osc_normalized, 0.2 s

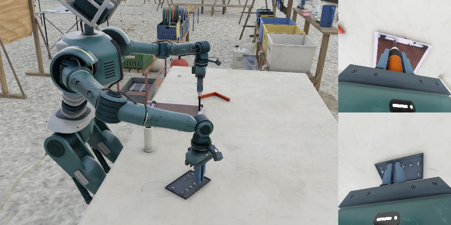R 539 -349 39, 0 0 -100, -53 -85 0, 8. L 480 276 151, 0 0 -100, 1 -100 0, 30. Base. Camera 602 -1349 738, -16 90 -41, 98 17 1

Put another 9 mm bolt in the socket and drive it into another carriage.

[0.000, 0.000, 0.000, 0.000, 0.000, 0.000, 0.83, 0.000, 0.000, 0.000, 0.000, 0.000, 0.000, 1.00, 0.000, 0.000, 0.000]
